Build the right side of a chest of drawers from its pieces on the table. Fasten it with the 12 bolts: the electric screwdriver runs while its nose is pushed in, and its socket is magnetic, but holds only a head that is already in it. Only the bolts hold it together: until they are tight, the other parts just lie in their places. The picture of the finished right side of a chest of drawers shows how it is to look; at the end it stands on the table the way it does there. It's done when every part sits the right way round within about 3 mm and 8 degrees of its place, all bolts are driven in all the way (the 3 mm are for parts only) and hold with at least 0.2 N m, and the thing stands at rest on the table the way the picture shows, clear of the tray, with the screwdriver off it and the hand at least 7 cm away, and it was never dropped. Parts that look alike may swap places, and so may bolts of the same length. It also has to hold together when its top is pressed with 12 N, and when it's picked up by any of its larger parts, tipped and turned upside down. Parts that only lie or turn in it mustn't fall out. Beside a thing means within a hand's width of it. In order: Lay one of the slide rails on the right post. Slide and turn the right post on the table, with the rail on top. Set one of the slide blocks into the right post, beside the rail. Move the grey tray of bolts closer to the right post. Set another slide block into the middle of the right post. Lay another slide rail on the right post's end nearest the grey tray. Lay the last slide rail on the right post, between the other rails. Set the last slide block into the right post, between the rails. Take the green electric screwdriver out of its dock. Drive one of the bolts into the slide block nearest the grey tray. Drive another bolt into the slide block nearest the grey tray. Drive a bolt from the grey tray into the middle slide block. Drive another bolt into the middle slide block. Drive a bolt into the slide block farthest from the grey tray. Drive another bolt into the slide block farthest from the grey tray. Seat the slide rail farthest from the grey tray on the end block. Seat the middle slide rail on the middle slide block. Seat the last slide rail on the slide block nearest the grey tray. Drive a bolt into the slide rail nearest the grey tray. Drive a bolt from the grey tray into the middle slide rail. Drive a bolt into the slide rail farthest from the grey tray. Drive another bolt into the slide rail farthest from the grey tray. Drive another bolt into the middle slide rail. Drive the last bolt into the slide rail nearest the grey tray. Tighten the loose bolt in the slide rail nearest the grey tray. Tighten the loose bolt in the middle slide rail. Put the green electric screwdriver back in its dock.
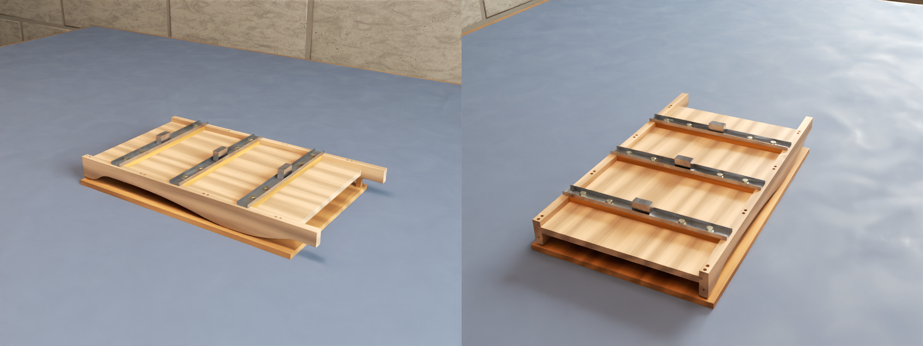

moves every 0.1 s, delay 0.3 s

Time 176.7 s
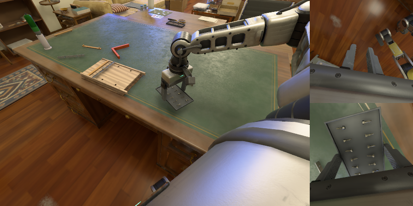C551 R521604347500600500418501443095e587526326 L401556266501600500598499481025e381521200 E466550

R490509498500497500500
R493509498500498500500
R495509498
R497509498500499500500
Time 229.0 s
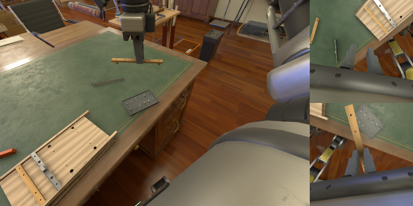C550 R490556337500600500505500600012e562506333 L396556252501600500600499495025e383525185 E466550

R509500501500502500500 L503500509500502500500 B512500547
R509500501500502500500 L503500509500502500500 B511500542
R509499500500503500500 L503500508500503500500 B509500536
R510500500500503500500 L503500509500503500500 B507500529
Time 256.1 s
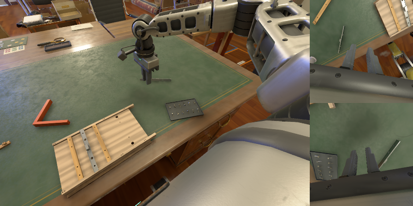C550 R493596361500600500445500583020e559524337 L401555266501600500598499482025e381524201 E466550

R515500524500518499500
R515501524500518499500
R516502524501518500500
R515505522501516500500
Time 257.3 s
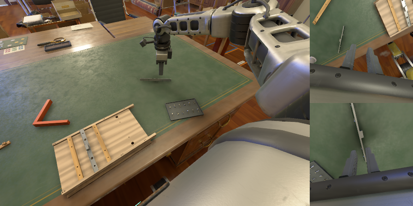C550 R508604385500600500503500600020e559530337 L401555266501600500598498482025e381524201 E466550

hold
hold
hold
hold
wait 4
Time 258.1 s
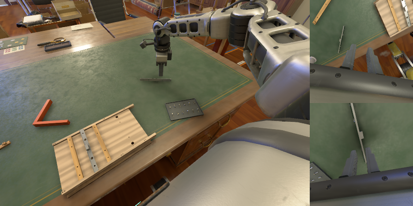C550 R508605385500600500503500600020e559531337 L401555266502600500598498482025e381524201 E466550

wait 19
R500502500
R499505500
R500511499e498501500
R500516499501500500500
R501518500
R501517500
R501513500
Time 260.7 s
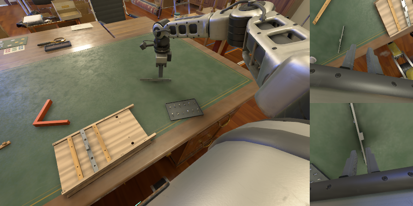C551 R508607385500600500503500600020e558532337 L401556266502600500598498482025e381524201 E466550

R500509500
R500506500
R499504500
R500503500500501500500
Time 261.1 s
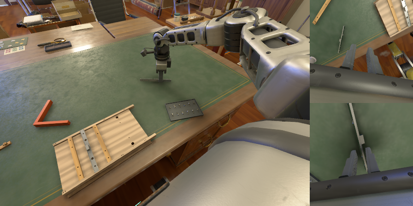C551 R508615385500600501503499600020e557535337 L401556266502600500598498482025e381524201 E466550

hold
R500500500
R500500500500500500480
hold
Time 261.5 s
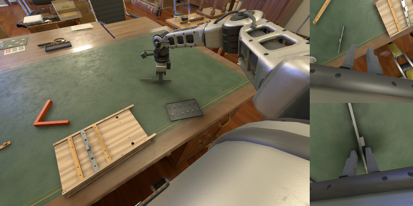C550 R508617385500600501503499600020e556536337 L401556266502600500598498482025e381524201 E466550

hold
hold
hold
hold
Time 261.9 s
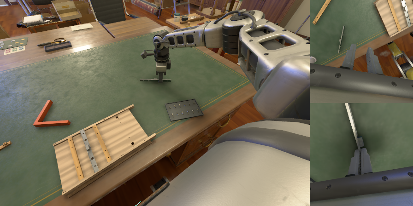C550 R508617385500600501503499600002e557536337 L401556266502600500598498482025e381524201 E466550

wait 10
R500499500 L500500500500500500503
R500495500 L501500501500500499500
R500488500 L502500503501500498496
R500478500 L504500505501500495500
R499470500500499500500 L506501506501500493500
R497466498501498500500 L506501509502499492500
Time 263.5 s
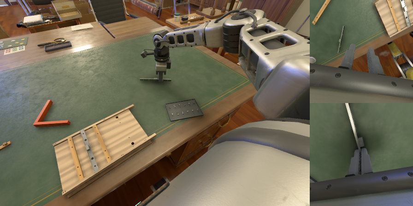C551 R508615385500600501503499600003e557535337 L401556267502600500598498482028e381524201 E466550

R495466495501496500500 L507500511502499491500
R492471491503492501500 L507499512503500491500
R487478487504488501500 L508499512503500491500
R483483482505486501500 L508500512502499491500
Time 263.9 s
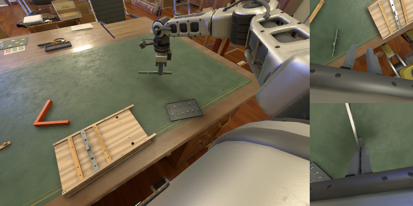C550 R507602384500600502501498600003e560530337 L403556270513599502598488483024e381525202 E466550

R479487478506484502500 L508501512502499490500
R478490476507483502500e504490498 L508500512503500490500
R479490475507483501500 L508500511503500491500
R478489475507483501500 L507500511502499491500
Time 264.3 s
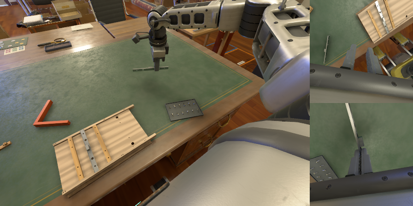C551 R501593378497600509483491598003e563525336 L407556275526596506595475483024e381527204 E466550

R478489476506483502500 L507499511502499490500
R478489477506482502500 L508499512503500490500
R478490478507482502500 L508500513503500491500
R478490478507483502500 L508500512502499491500
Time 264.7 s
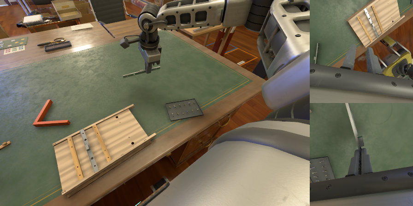C550 R492588367491598518459480589003e564521336 L410556280540591510591462482024e381528207 E466550

R477489477506483502500 L507500511502499491500
R477489477506483501500 L507500511503500490500
R477489478507483501500 L507500512503500490500
R477489477507483502500 L507499512502499491500
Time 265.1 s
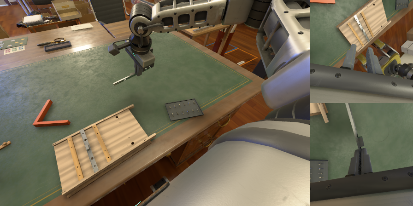C551 R482583357483595525438470572003e563519336 L413555286552584513585450481024e381531209 E466550

R477489476507483502500e488491501 L507499511502499491500
R477489477507483502500 L507499512502500491500
R478490479507483502500 L507500512502500490500
R478491478506482501500 L508500511503499490500
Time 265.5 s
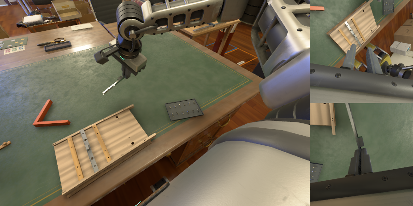C551 R473579346474592529422462550003e559517336 L416555291564575517577439480024e381534212 E466550

R477489476507482501500 L508499511503499491500
R477488475507483502500 L507498511502499491500
R478489475507483502500 L507499511502499490500
R478489474507483502500e483491498 L508499511503500491500
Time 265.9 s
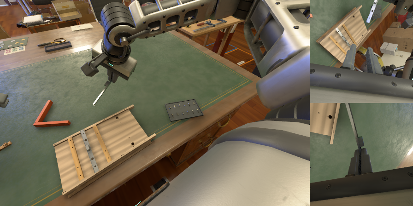C551 R463575336464588530413456524003e553515336 L420556296574564520567430477024e382538215 E466550

R478489474506483502500 L509500511502500492500
R481491477506485501500 L512502511502500493500
R485493482505487501500 L516506511501499494500
R489494487503491501500 L519509510
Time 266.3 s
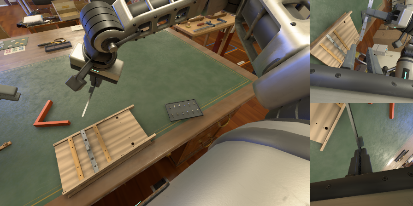C550 R453570325454584529412453496003e546512336 L423555301582553522557422475024e383541218 E466550

R492495492502494501500 L523511508500500499500
R496498497 L522512505
L519511503
R500500500500500500500 L513508502
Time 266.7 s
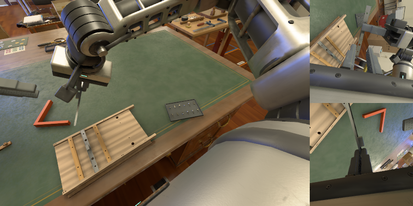C550 R447567318448581526415452478003e540510335 L430558305585547524552419475024e385545221 E466550

L507504502
L503502501
hold
hold
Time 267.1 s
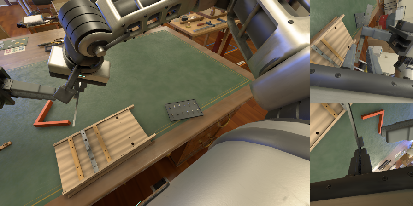C550 R446566317447581525415452476003e539510335 L437562307585547523552418474024e386548223 E466550

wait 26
L501500501
L505502501501500499500
L509504501501500498500
L513507502500501497500
L515509503e502504505
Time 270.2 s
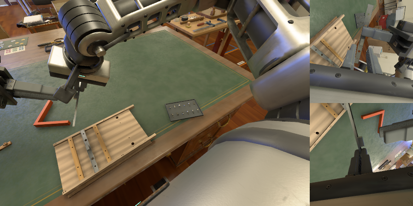C550 R446566317447581525415452476003e539510335 L438562307585547523552418474024e386548223 E466550

L513508504500500498500
L510505503
L507504502
L504503501
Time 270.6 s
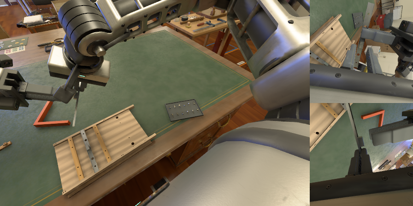C550 R446566317447581525415452476003e539510335 L443565308587544523549417473024e387550224 E466550

L502502500
hold
hold
L499500500500500500476
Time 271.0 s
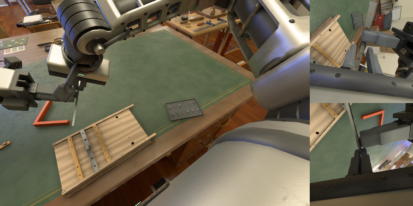C550 R446566317447581526415452476003e539509335 L446566309587543523548416473024e388551225 E466550

hold
hold
hold
L500500500
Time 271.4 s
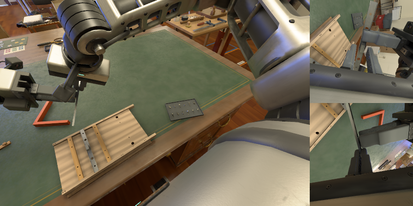C550 R446566317447581526415452476003e539509335 L446567309587543523548417473012e388551225 E466550

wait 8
R500500500500500500527
hold
hold
hold
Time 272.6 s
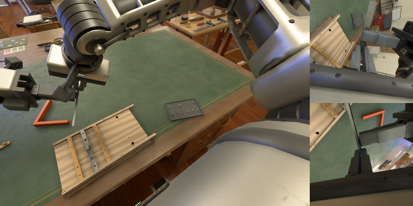C550 R446566317447581526415452477003e539509335 L447566309587543523548417473007e388551225 E466550

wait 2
R501499499
R503496499
R506491498e506492499
R511485497
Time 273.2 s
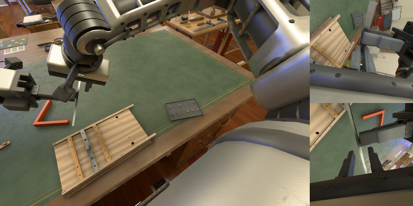C550 R446566317447581526415452476030e539509335 L447567309587543523548417473006e388551225 E466550

R517480496
R525480498498501498500 L498500499501501500500
R533482503497503495500 L497498498501503501500
R540488512495504493500 L498498498503505502500
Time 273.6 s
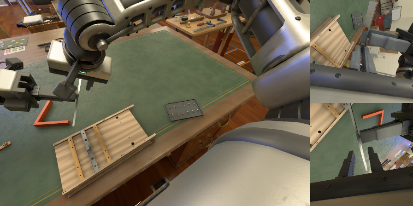C550 R449563316447581526415452477030e542507334 L447567309587543523548417473006e388551225 E466550

R545494520494506492500 L500500498505508503500
R549498527493507490500e542506493 L504503499506512505500
R550500529492507489500 L507504499507514506500
R551502529492507489500 L510506500508515506500
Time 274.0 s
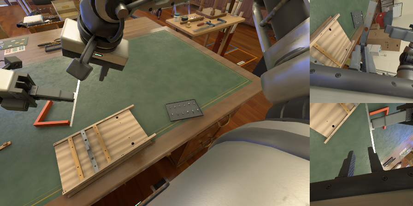C550 R463555318453585524412457482030e555505333 L446567308588544521548418469006e388551226 E466550

R551503527492507489500 L511507500509515506500
R550503526492507489500 L512507500509516506500
R550502526492507489500e524508490 L511506499508516506500
R551502526492508488500 L511506499508515506500
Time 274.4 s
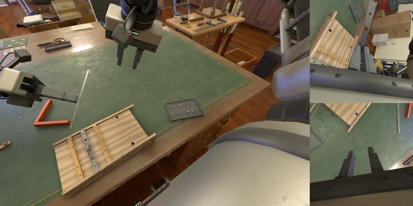C550 R484554330468593518405469495030e573509330 L448568308587549508547426452006e390550233 E466550

R551500525493508489500 L511507500509515506500
R546501523493506490500 L511507501509516506500
R538502520494505491500 L511506501508516507500
R527502514496504493500 L510506501508515507500
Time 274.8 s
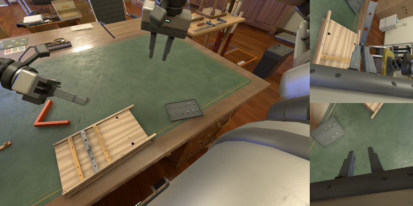C550 R506555342485598509402485508030e584514326 L453571308582557495539437432006e394549240 E466550

R517500508498503496500 L509506501509515506500
R508499504499502498500 L508507501509515506500
L508508501509516506500
L509507501508516506500
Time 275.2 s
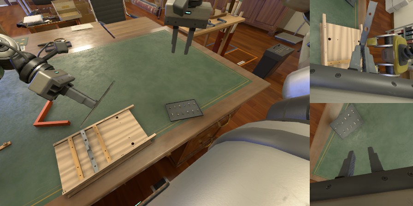C551 R522556350498600501401498517030e589517324 L458574308573566484527450417006e399547248 E466550

L509506501508515506500
L509506501509515506500
L510506501509515506500
L510507501508516506500
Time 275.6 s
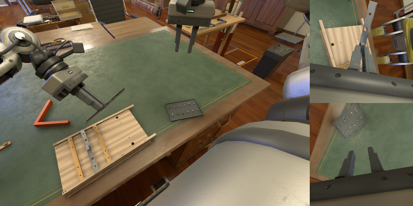C550 R524555351500600500402500519030e589517324 L462577309562575477509464407006e404545253 E466550

L510508502508516506500
L510507502509515506500
L509507502509515506500
L509506502509515506500
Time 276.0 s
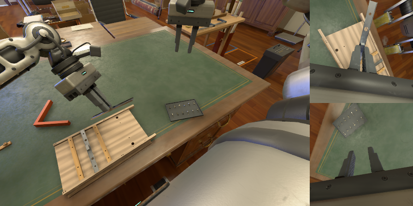C550 R524555351500600501402500519030e589517324 L466580309549583474489476403006e409543258 E466550

L510505502509516506500
L510505503509516506500
L509505503508515506500
L509505502508515506500
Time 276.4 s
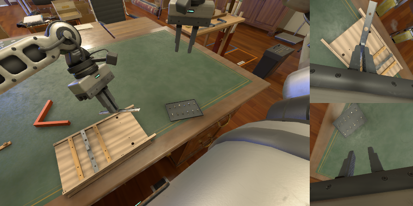C550 R524555351500600501402500519030e589517324 L470583310535590476469487406006e414541262 E466550

L509505503509515506500
L508505504509516506500
L508505504509516506500
L509505504509515506500
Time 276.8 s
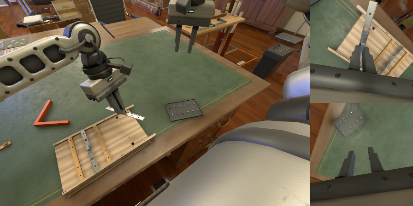C551 R524555351500600501402500519030e589517324 L475586311521596481448494415006e418539265 E466550

L510507504508514506500
L509511504507513505500
L506515504506511504500
L503517502504507503500
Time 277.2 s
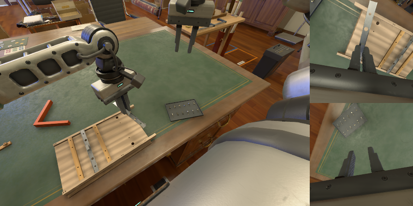C550 R524555351500600501402500519030e589517324 L478588313508599491430499429006e422537267 E466550

L502518501502504502500
L502515500
L502510499
L501505499
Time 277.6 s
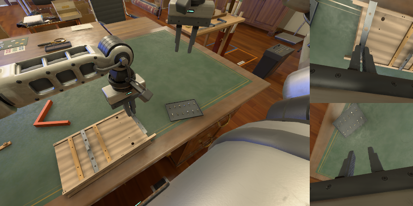C550 R524555351500600501402500519030e589517324 L481594314501600499419500441006e425538269 E466550

hold
hold
hold
hold
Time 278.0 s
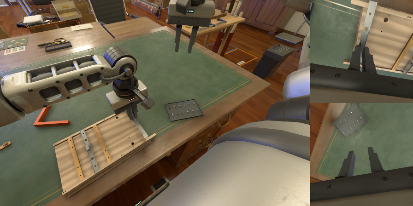C550 R524555351500600501402500519030e589517324 L482599314500600499418499442006e426540269 E466550

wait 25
L499503500
L499506501
L499510501
L499514501
L499515500
L499512500
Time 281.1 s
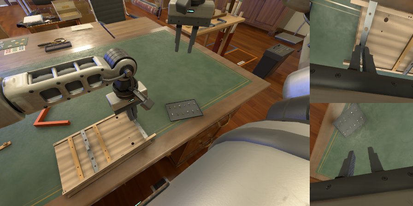C550 R524555351500600501402500519030e589517324 L481600314500600499418499442006e426541269 E466550

L499507501
L500504500
hold
L500502499
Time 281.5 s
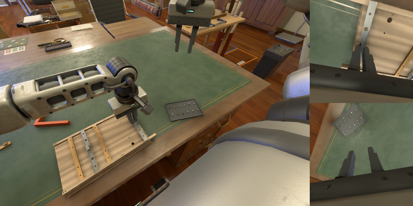C550 R524555351500600501402500519030e589517324 L481606315500600499418499442006e426544268 E466550

hold
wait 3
L500502500500500500515
L500502500500500500513
hold
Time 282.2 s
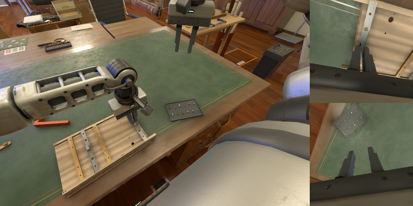C550 R524555351500600501402500519030e589517324 L481606315500600499418500442006e426544268 E466550

hold
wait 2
L500499499
L500497499
L500492500
